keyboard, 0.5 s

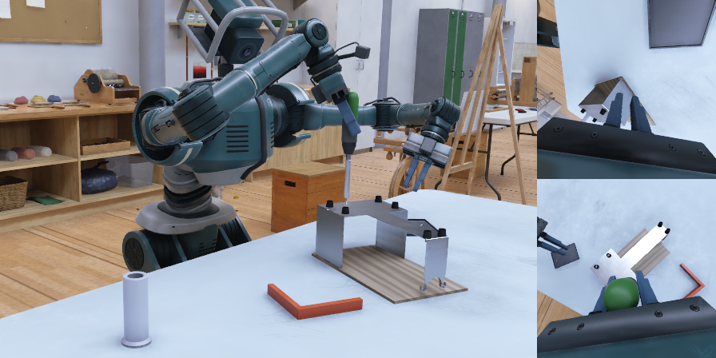R 182 160 1347, 47 88 -4, -9 1 -100, 32. L 360 323 1566, -42 83 -37, 89 30 -35, 15. Base. Camera 465, 0 20 98, 100 -2 0

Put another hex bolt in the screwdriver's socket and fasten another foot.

R> a1 f3 x32 L> d22 f39 w110 i16 q11 l12
